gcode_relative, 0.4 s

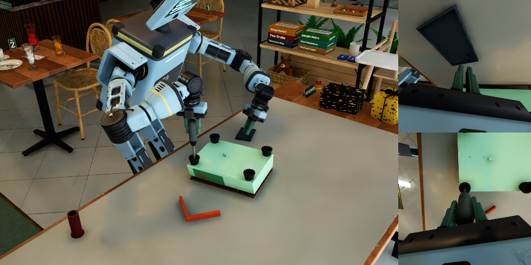R 380 -295 241, 0 1 -100, 98 17 0, 32. L 463 95 44, -25 -43 -87, 86 -51 0, 8. Base. Camera 1046 -1545 1060, -39 77 -51, 90 44 -4

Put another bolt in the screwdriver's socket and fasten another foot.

T1 G91 G1 X-0.5 Y0.1 Z-2.6 A0.0 B0.0 C0.0 S0.0
T2 G91 G1 X0.0 Y0.0 Z0.0 A0.0 B0.0 C0.0 S8.8
